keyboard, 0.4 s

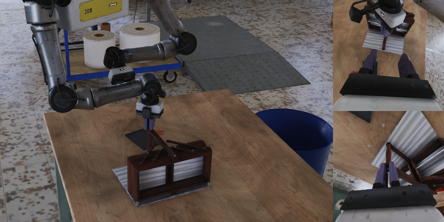R -44 993 1774, -1 100 0, 96 1 -29, 8. L -133 906 1906, 43 50 -75, -87 0 -50, 54. Base. Camera 1174, 1 46 89, 100 -2 0

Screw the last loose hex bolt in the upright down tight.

R> r2 q50 z12
